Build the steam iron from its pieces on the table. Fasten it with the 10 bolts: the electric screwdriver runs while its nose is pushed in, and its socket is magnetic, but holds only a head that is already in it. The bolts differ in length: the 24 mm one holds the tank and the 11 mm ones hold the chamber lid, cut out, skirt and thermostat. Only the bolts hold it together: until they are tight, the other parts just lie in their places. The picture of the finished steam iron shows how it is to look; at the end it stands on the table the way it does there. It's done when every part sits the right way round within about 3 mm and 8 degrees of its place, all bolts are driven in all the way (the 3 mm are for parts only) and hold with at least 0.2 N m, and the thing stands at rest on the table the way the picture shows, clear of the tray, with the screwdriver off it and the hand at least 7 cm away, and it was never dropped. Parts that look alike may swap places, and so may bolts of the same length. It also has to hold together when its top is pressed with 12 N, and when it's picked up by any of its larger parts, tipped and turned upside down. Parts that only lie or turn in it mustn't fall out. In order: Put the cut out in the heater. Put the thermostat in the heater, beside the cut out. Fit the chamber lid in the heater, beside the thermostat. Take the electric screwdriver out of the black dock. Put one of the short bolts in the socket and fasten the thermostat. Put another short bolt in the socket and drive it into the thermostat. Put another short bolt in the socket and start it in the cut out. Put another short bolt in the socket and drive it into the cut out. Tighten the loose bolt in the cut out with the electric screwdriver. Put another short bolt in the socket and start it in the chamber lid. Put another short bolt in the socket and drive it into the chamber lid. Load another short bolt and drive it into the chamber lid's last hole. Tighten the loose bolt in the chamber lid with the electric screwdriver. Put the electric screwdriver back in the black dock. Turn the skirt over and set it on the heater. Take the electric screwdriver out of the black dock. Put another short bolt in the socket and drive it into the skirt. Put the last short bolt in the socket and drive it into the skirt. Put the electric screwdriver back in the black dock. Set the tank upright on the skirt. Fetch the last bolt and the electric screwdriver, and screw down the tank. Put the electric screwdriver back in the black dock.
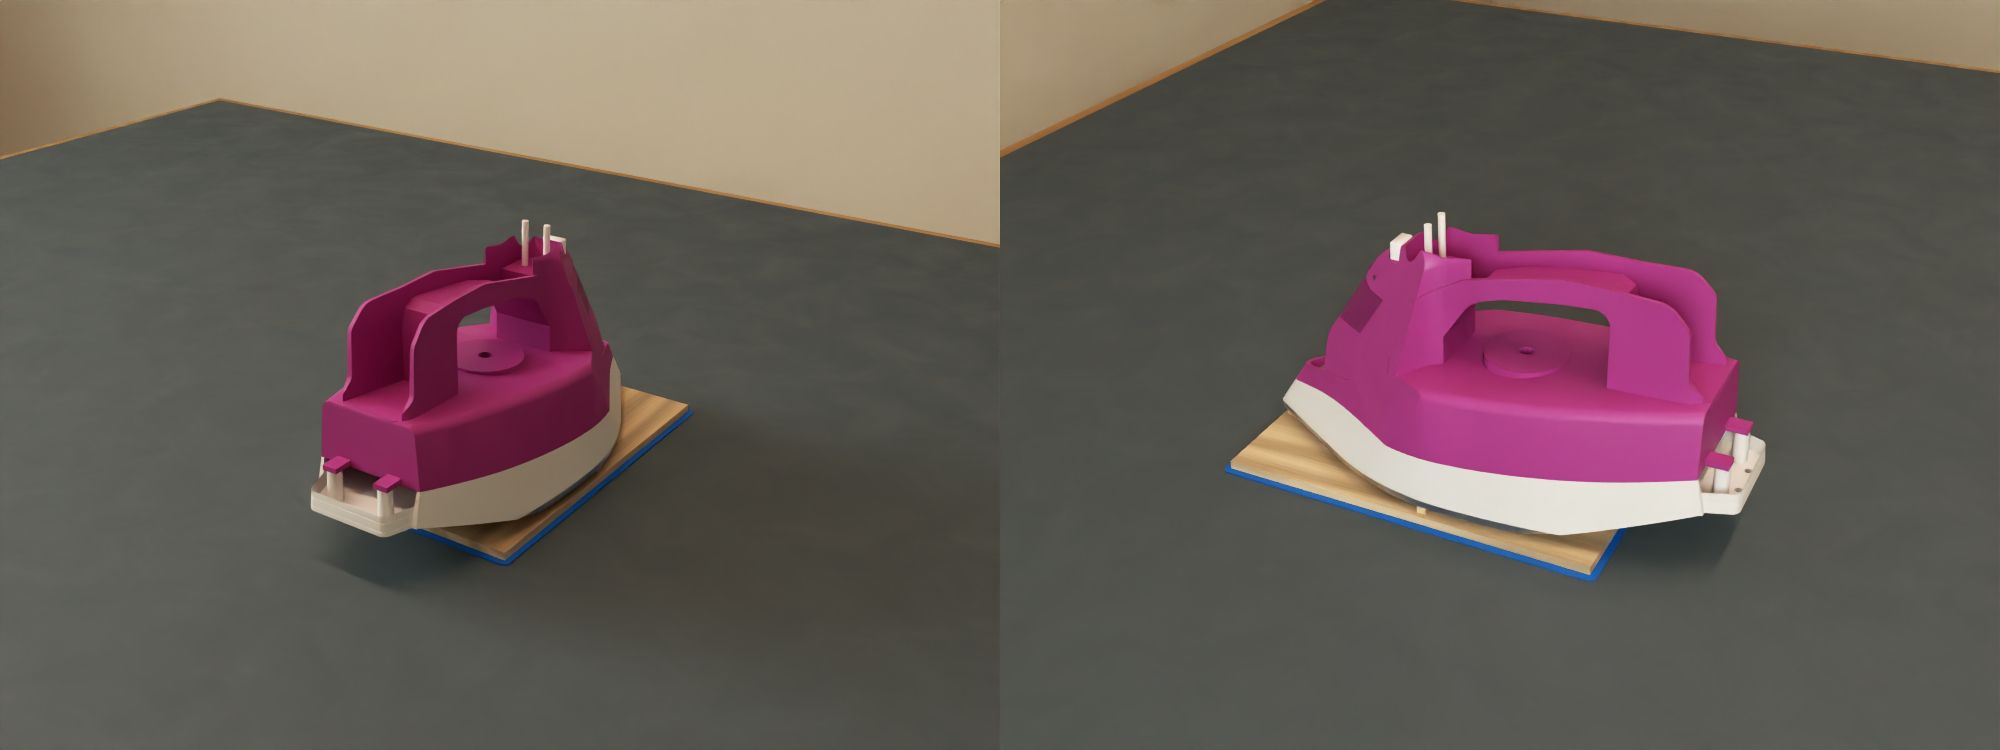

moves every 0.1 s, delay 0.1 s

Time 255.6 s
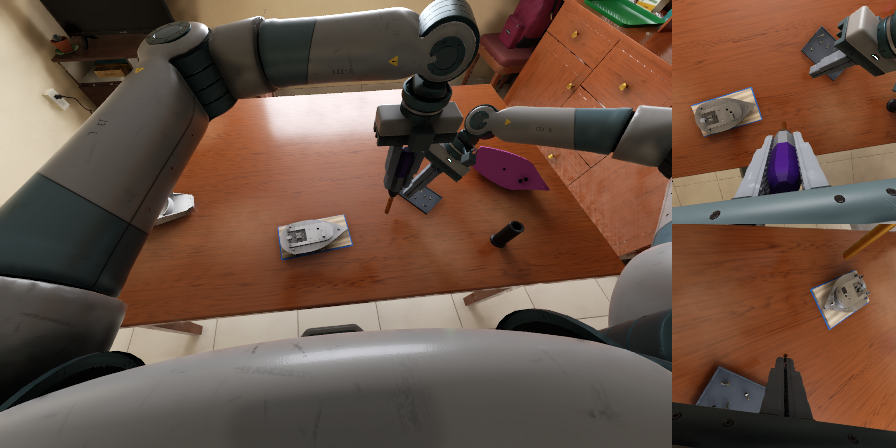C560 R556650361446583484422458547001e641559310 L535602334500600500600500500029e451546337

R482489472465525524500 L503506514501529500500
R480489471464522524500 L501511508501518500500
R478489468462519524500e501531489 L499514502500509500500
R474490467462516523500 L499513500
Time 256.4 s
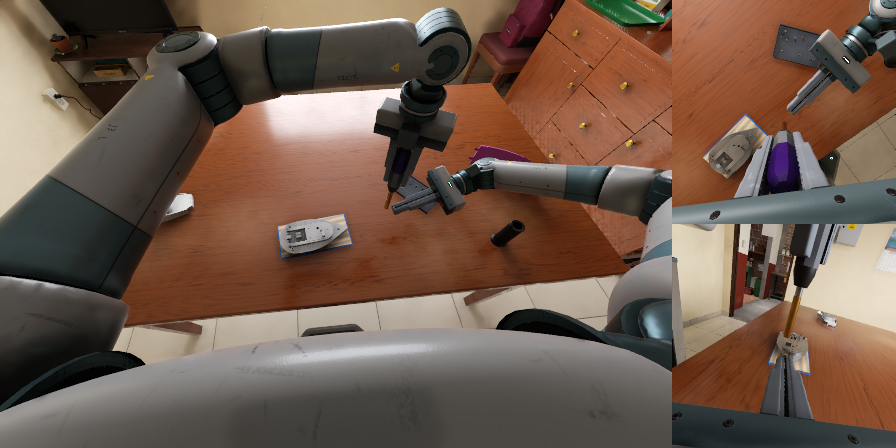C560 R541643342407525474472494596001e643577301 L536608340500600500592500460029e452549337

R485501493
R491501496
hold
hold
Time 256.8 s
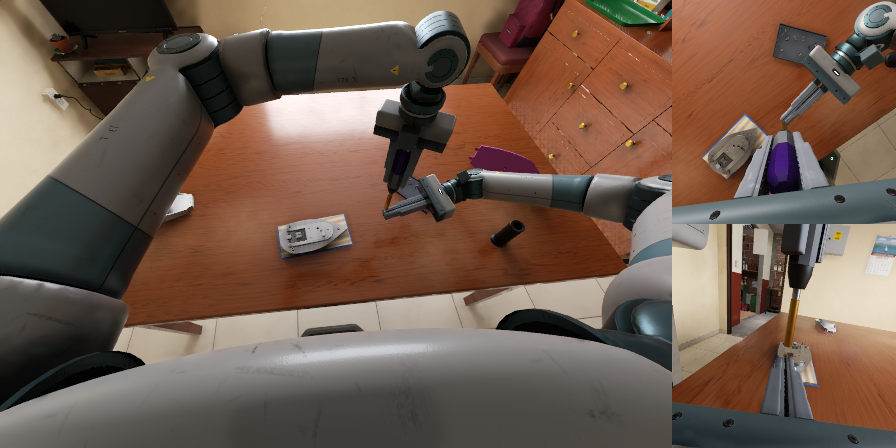C560 R536644340405519474474501597001e642581302 L536608340500600500592500460029e452549337

hold
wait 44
L498500498500500499500
L496502498500500498500
L494505498
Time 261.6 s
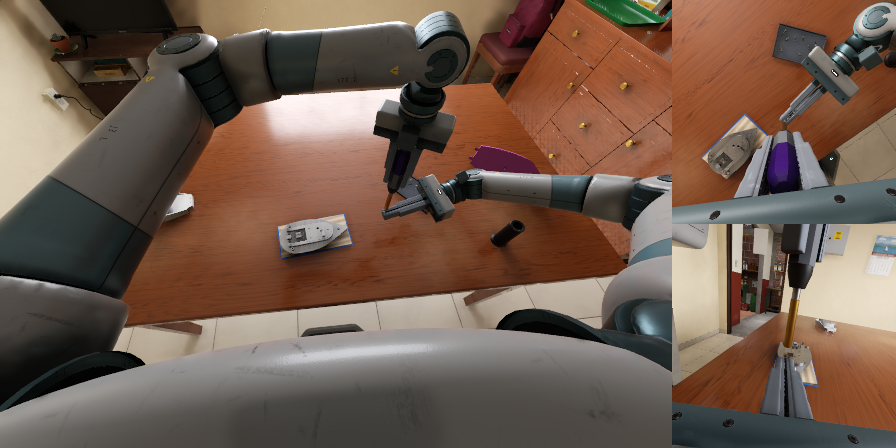C560 R535644340405519474474500597001e641581302 L536608340500600500592500460029e452549337

L495505498
L497505498500500499500
R499498499
L499501498
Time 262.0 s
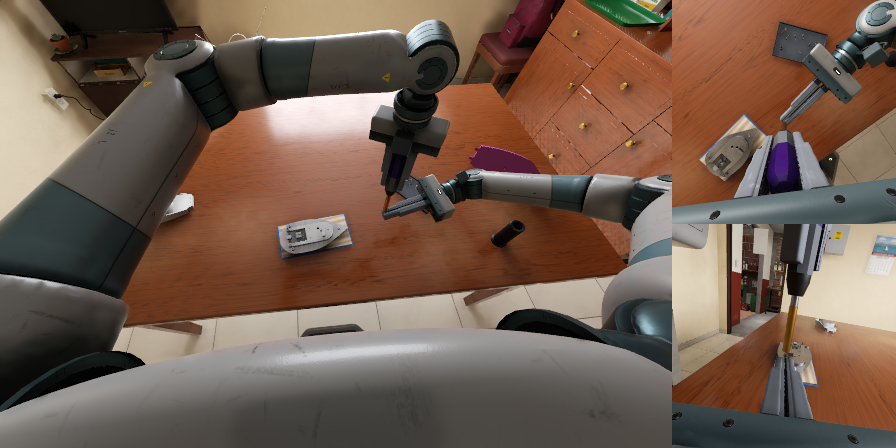C560 R535644340405519474474500597001e641581302 L535611340502600500592498460029e449551337

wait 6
L499498499
hold
hold
hold
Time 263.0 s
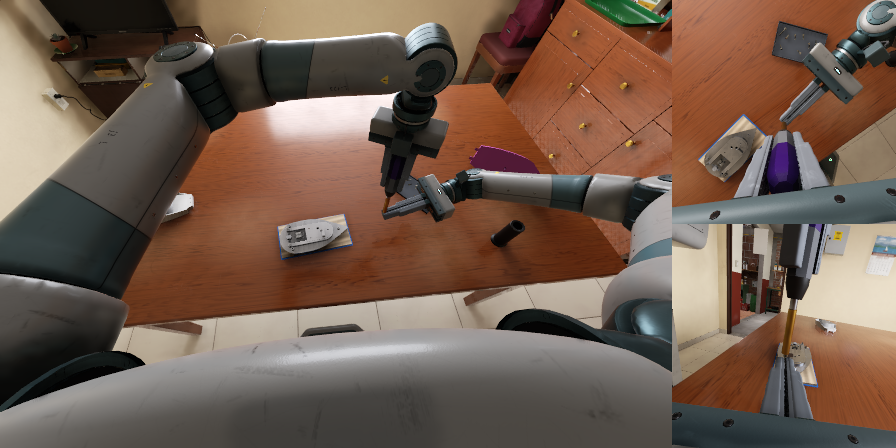C560 R535644340405519474474500597001e641581302 L535611340502600500592498460029e449551337

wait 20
L499500499
L499501500500497500500
L499501500500492500500
L499500499500485500500
L499499498500478500500
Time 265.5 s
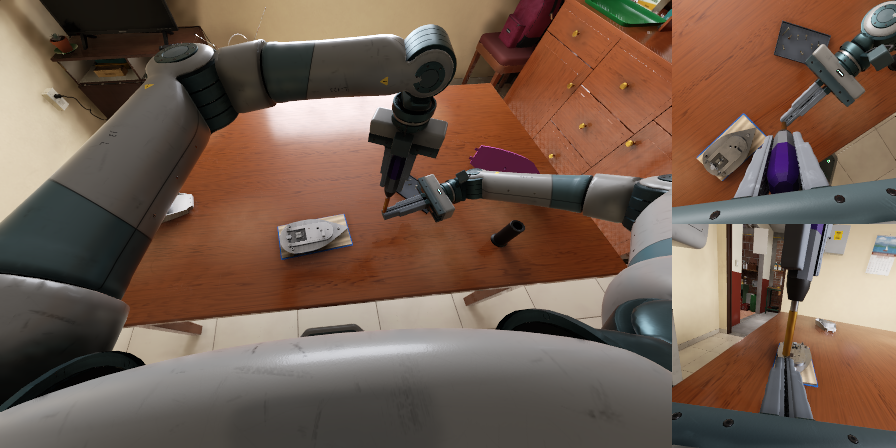C560 R535644340405519474474500597001e641581302 L535612340502600500594498465029e449552337

L498499498500473500500
L498499499500470500500
L499499499500469500500e501506500
Re498500503 L499499499500468500500
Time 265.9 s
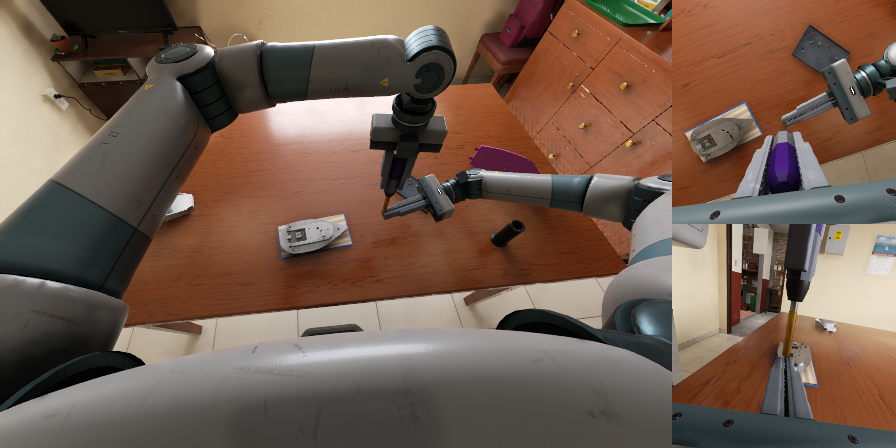C560 R535644340405519474474500597001e641581302 L535612340502600500600498495029e449552337

L499499499500468500500
L499497499500468500500e501503500
Re497501503 L498499498500469500500
L498499498500469500500
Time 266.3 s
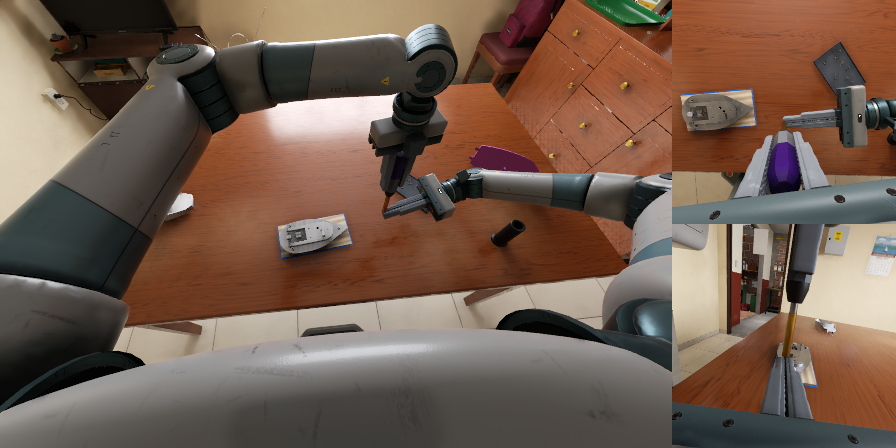C560 R535643340405519474474500597001e642580302 L535611340501600500595499532029e449551337

L499497499500469500500
L499499499500469500500e501506499
L499499499500472500500
L499499499500479500500
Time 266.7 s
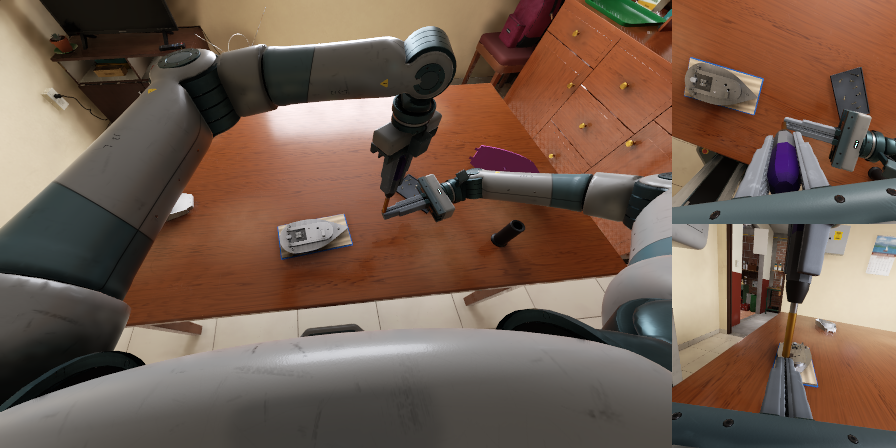C560 R535644340405519474474500597001e641581302 L535613340501600500577499563029e449554337

hold
L499500498500501500500
L499499499500510500500
L499499499501516500500
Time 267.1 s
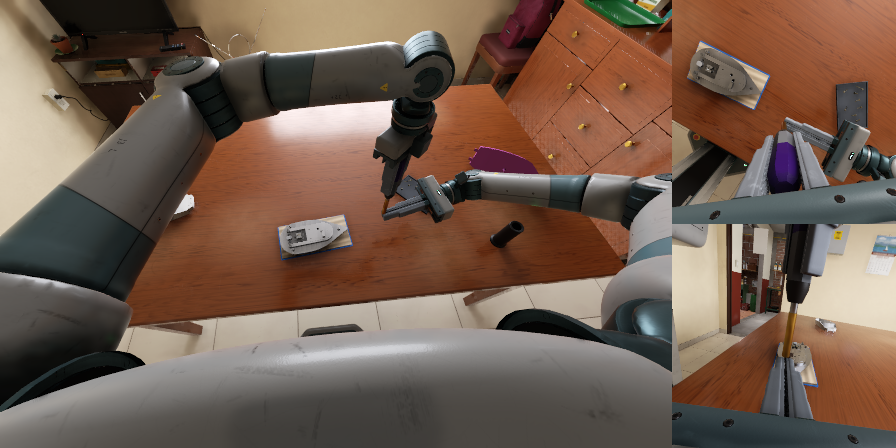C560 R535645340405519474474500597001e641581302 L535614340501600500570499572029e449556336

L499499499501516500500
hold
L499499499500505500500
hold
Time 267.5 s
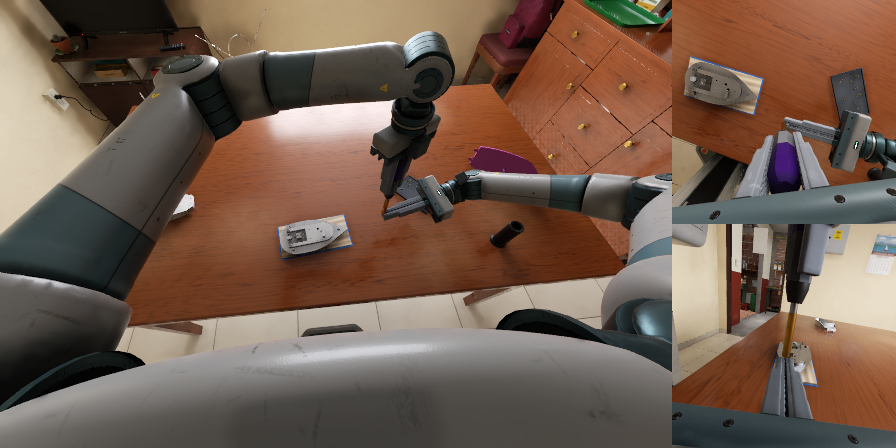C560 R535645340405519474474500597001e641581302 L535614340501600500580499560029e449555337

hold
hold
hold
hold
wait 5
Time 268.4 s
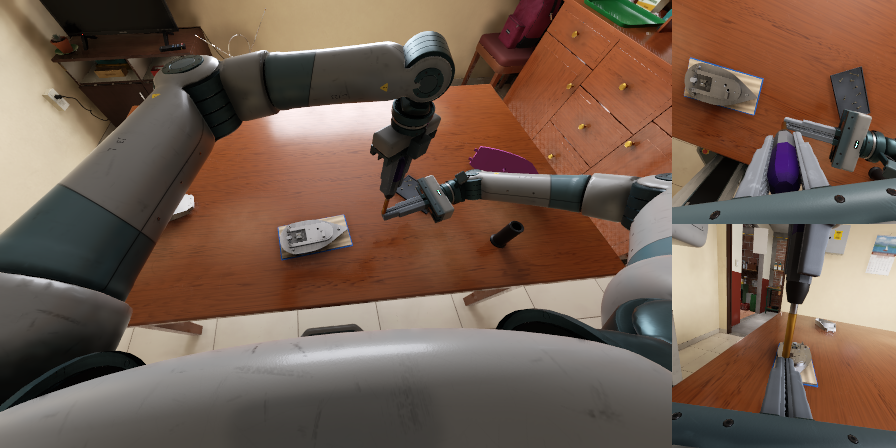C560 R535645340405519474474500597001e641581302 L535614340501600500580499559029e449555337

hold
hold
hold
hold
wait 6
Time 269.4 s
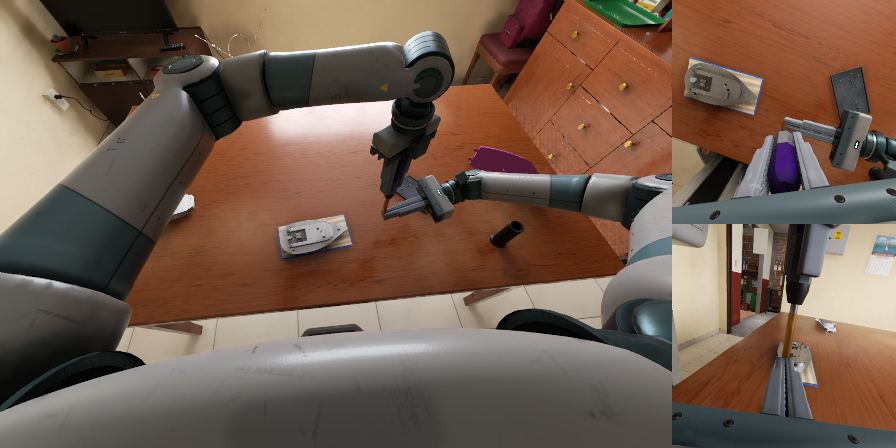C560 R535645340405519474474500597001e641581302 L535614340501600500580499559029e449555337

hold
hold
hold
hold
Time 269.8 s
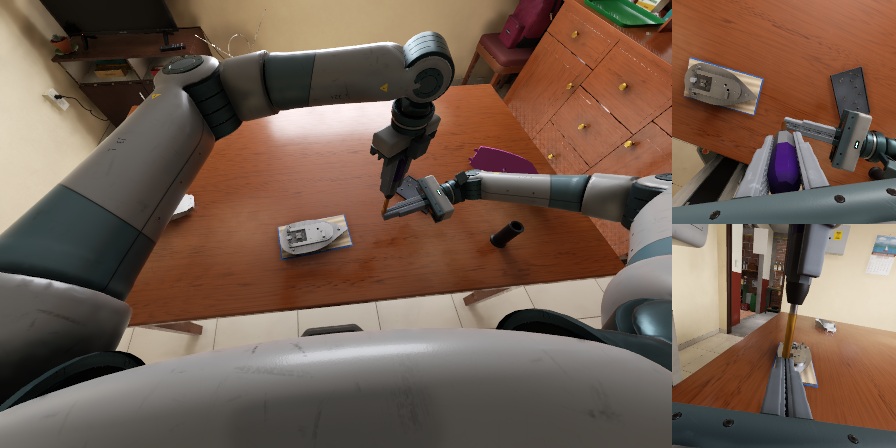C560 R535645340405519474474500597001e641581302 L535614340501600500580499559029e449555337

hold
hold
hold
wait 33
R499500499500500500514
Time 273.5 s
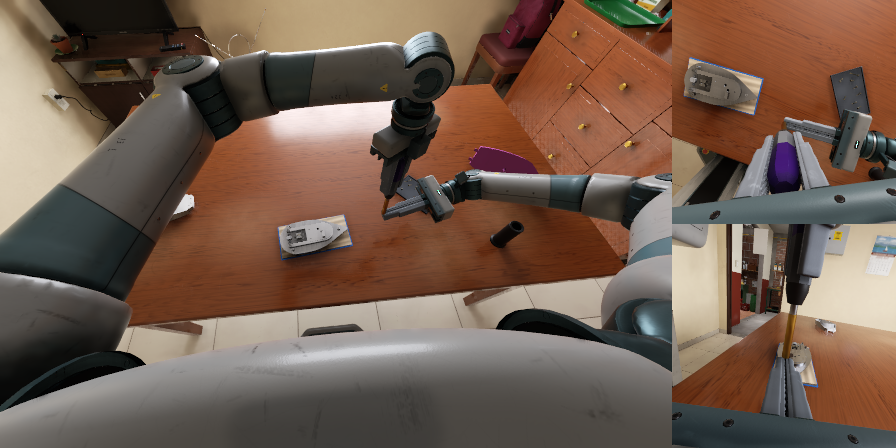C560 R535645340405519474474500597001e641581302 L535614340501600500580499559029e449555337

R499500499500500500509
hold
hold
R503499500 L499494499
R510501502501500499500 L499486499
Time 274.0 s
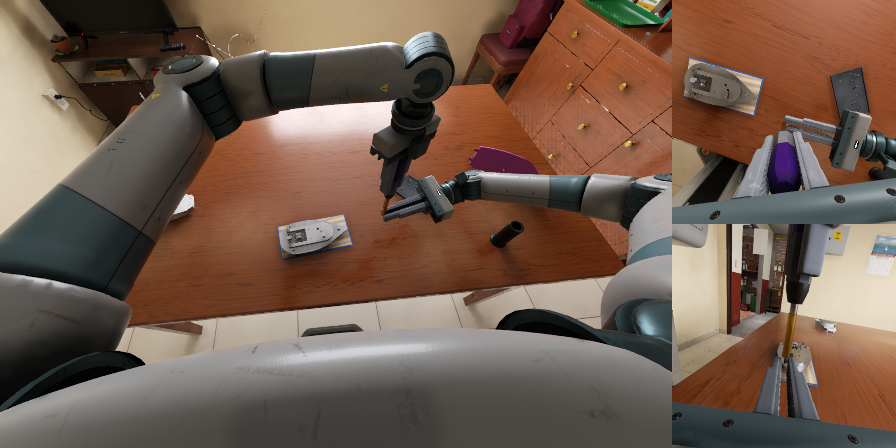C560 R535645340405519474474500597009e641581302 L535614340501600500580499559029e449555337

R520504507506499496500 L493478499500501500500
R529507514516496491500 L480473497500502500500
R533509521526493486500 L463476495500505500500
R531509526533490481500 L449485494500507499500
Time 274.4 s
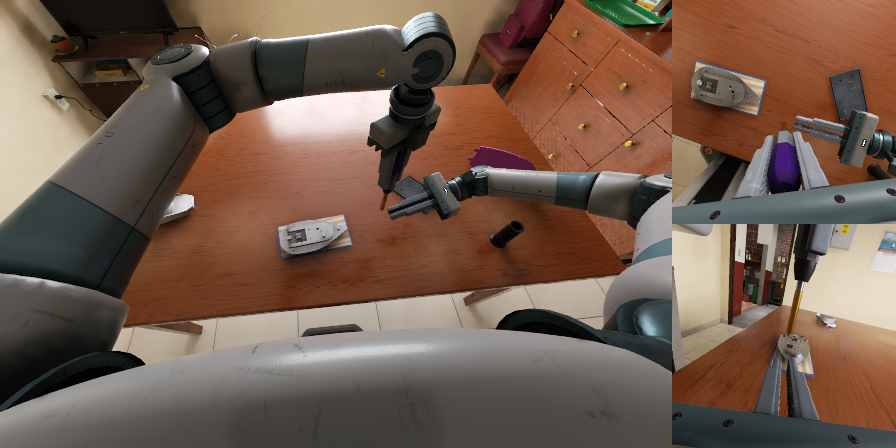C560 R542647343407526474472492596009e642580302 L531607340501600500581499558029e447552337

R527509527536486478500e503468509 L440496493500509500500e443495498
R524507527536483476500 L437504492500511500500
R523507526535480476500 L437510492500514501500
R522506524534478475500 L438514492500515501500
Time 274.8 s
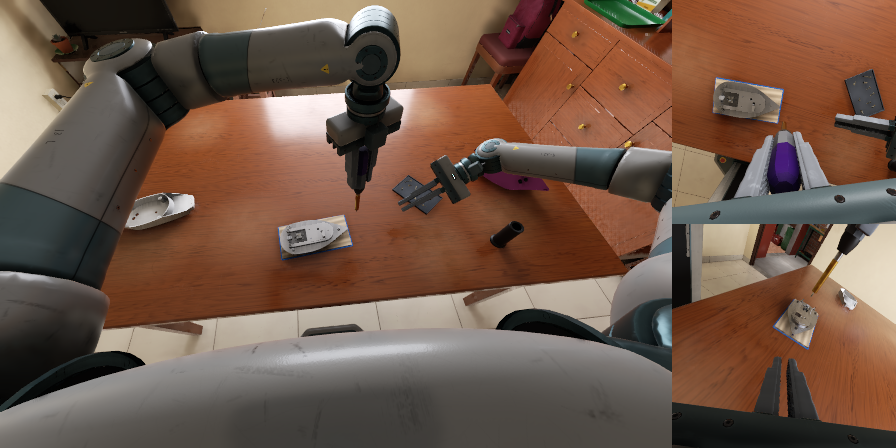C560 R552651352421558478452465580009e644570303 L513607338502600501587498549029e430551337

R520506523532476475500 L439518493500515501500
R519505524529474474500e486471523 L441520492499515501500
R520506525526472473500 L442524492499513500500
R521506527524470472500 L445527493500511500500
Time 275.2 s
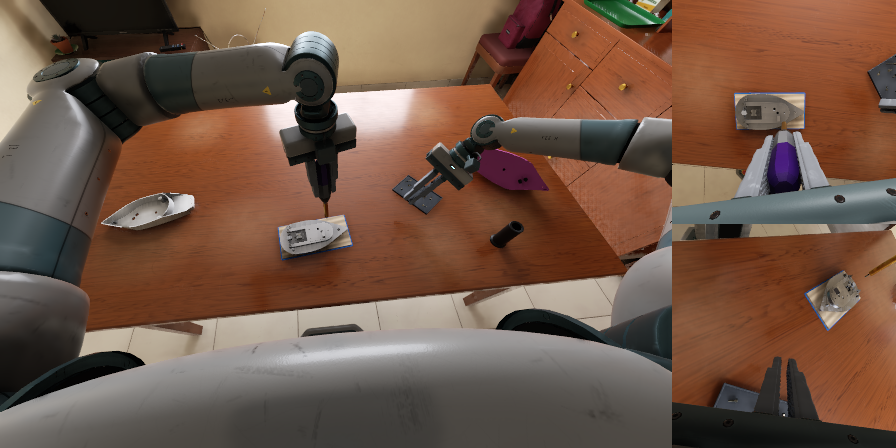C560 R559653360447584485422460548009e643560308 L493613336502600501594498533029e410554332

R522507529521468472500 L451531495500509500500
R523510533518468472500 L462533496500507501500
R522515532514470473500e463489534 L475531497500505501500
R518521526510476477500 L488526497
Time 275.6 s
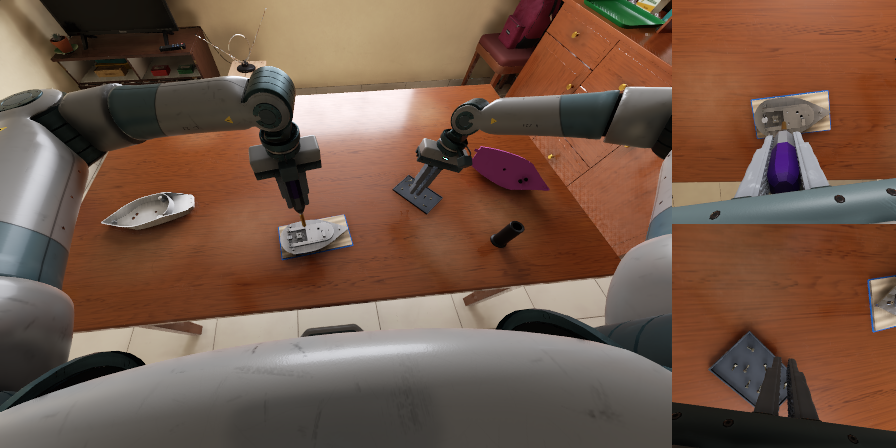C560 R567656370481598494402481508009e635553318 L478623335502600500597498523029e394561325

R512523517507483484500 L495518498
R506522507504491491500 L499511498
R503517501502496496500
R500511499
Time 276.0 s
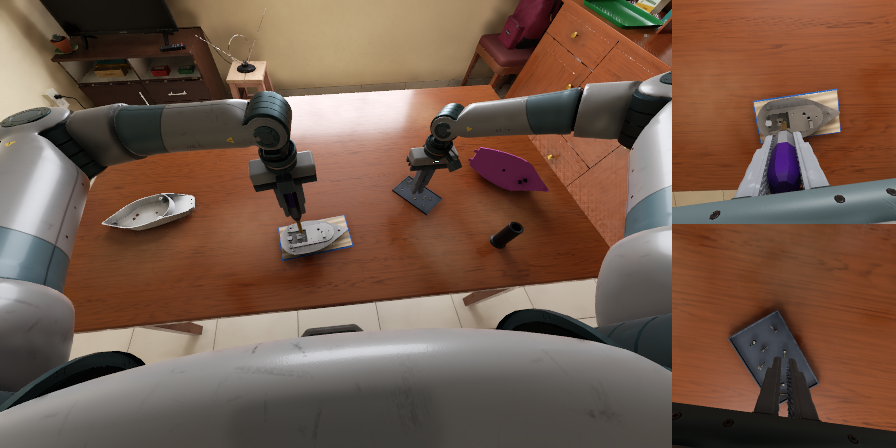C560 R571664376499600499401499488009e626554325 L476631334501600500598499521029e391566322

R499506498 L500499499
R499502499
hold
R500499499
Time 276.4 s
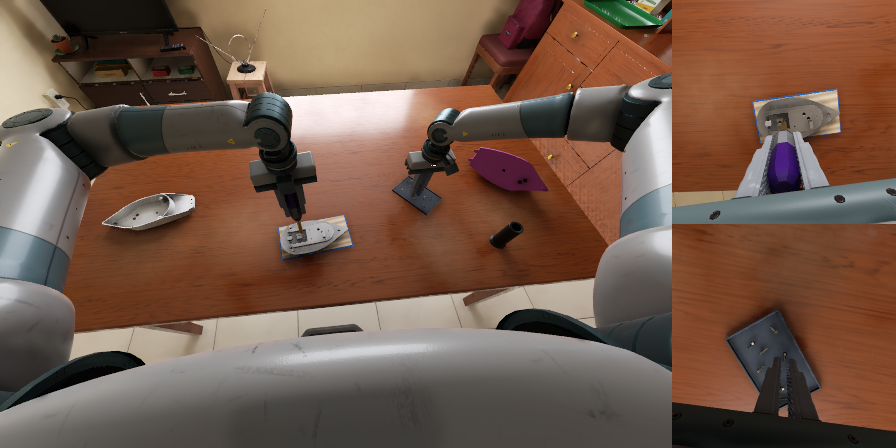C560 R571667376500600500401499488009e625555326 L476632335501600500598499521029e391567323

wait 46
L500502498
L500505498
L500506498
L500505499
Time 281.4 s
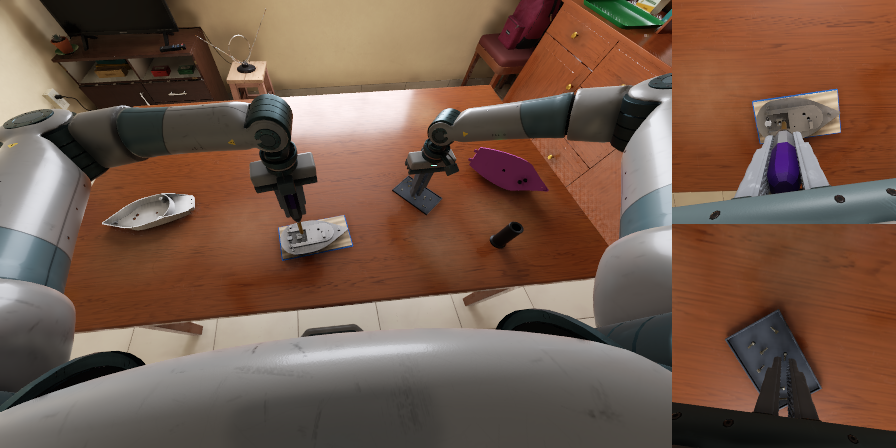C560 R571667376499600500401499488009e625555326 L476632334501600500598499521029e391567322

L500503499
L500502499
hold
hold
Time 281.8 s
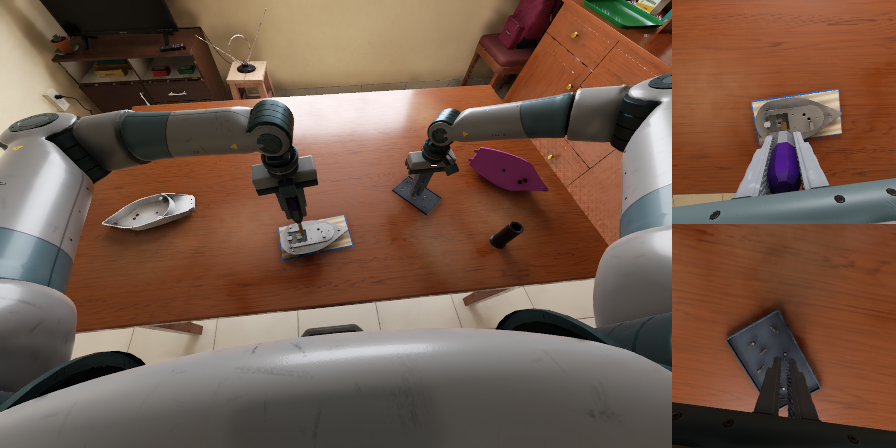C560 R571667376500600500401499488009e625555326 L476634335501600500598499521029e391569322

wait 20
L500499499
L500500499
L500501499
L499501499
L499501499
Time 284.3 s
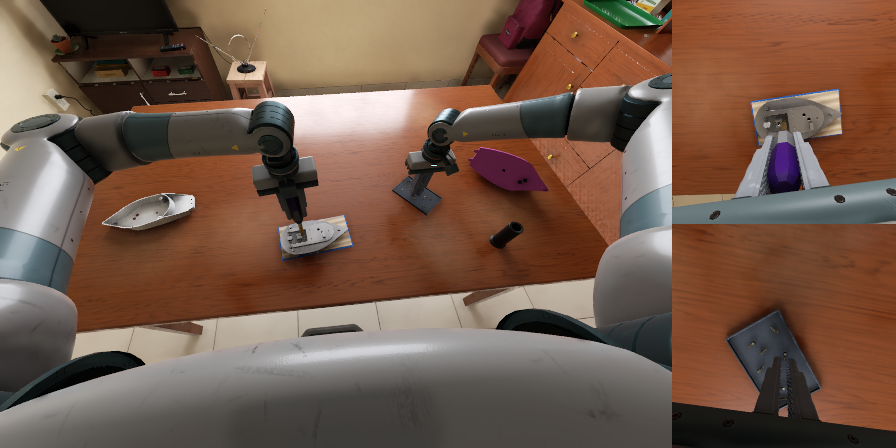C560 R571667376500600500401499488009e625555326 L476635335501600500598499521029e391569322

hold
hold
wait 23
L499500499
L499501499
